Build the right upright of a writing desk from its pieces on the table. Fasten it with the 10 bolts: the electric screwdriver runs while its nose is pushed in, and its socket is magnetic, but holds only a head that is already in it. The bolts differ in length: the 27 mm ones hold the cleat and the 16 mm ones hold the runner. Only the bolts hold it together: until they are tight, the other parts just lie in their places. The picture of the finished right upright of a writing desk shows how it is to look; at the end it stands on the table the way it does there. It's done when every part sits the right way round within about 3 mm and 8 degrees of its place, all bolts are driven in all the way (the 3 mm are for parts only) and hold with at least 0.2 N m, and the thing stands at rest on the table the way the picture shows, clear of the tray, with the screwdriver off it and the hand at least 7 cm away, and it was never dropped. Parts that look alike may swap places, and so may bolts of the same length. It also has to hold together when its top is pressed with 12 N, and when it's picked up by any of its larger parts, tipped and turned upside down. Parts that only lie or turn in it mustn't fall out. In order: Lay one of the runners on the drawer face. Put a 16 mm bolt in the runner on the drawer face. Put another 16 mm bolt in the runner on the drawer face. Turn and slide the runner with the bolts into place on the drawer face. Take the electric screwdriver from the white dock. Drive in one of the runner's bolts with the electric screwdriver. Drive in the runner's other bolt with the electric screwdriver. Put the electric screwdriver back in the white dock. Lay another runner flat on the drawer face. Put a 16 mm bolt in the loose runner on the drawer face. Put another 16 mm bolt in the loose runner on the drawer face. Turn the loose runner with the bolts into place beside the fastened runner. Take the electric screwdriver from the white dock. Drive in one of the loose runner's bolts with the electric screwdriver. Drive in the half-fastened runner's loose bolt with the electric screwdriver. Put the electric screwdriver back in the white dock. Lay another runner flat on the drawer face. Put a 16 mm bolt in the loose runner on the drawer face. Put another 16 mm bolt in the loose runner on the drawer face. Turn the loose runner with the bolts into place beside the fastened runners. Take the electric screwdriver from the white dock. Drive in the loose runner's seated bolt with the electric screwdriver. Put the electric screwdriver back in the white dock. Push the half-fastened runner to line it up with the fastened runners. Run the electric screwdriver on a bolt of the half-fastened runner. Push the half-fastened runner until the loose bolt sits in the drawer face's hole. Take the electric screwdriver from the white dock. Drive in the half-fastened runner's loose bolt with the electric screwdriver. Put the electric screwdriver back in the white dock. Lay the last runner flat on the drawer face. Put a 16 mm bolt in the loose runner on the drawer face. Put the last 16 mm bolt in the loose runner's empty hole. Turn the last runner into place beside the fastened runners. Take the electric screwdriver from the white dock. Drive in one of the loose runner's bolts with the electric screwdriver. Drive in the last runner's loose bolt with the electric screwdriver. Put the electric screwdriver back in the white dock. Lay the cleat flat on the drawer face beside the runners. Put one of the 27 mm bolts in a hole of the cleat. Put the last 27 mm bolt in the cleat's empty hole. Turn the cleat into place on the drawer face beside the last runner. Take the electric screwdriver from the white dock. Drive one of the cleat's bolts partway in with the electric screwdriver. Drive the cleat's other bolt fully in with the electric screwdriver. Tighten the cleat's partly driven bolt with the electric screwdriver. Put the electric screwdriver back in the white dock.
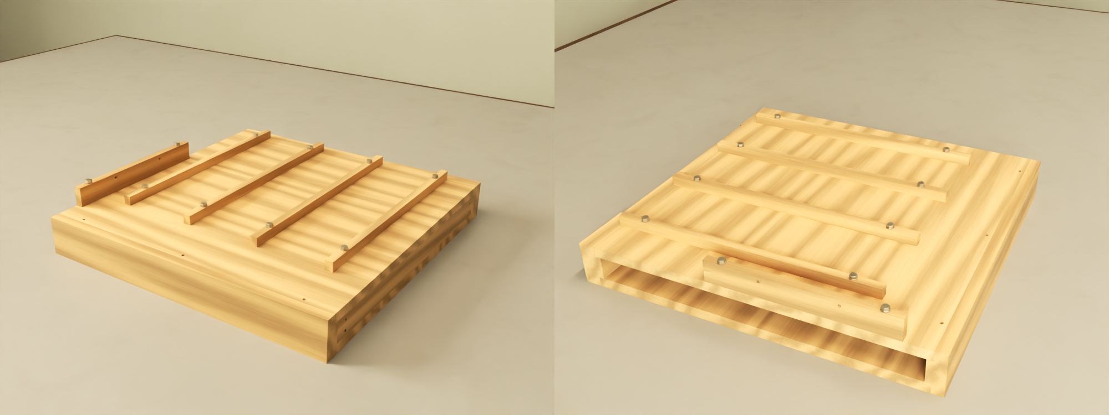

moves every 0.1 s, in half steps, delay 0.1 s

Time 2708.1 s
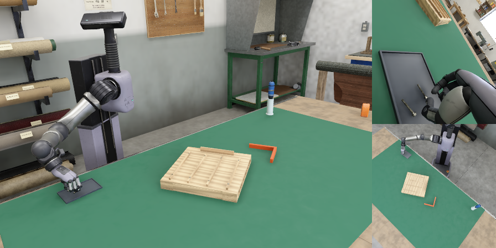C522 R385661491500600500593500463003t515528590i515551591m505536562r492534555e345629567

R510516511
hold
R502506502
hold
